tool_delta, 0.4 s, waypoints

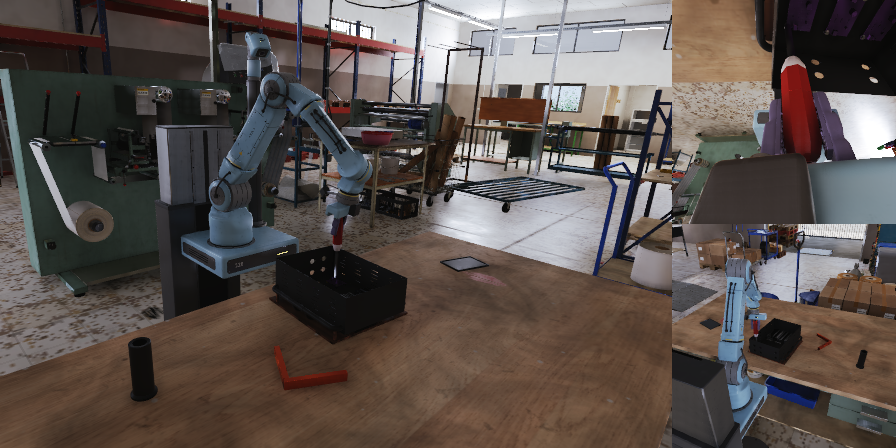R 28 375 1248, -18 98 10, -51 0 -86, 27. Base. Camera 559, 1 28 96, 100 -4 0

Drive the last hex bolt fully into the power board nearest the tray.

R499500499500500500474 B500500500
